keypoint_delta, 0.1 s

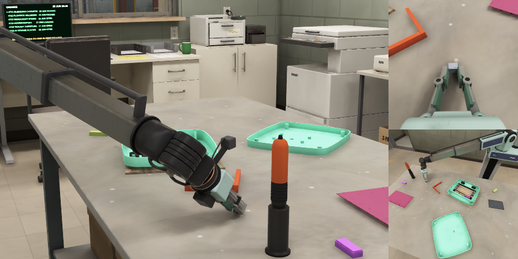R 82 449 1161, 47 67 57, 77 0 -64, 19. Base. Camera 473, 0 23 97, 100 1 0

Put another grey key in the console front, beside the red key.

R493515494527478501499478524 B500500500
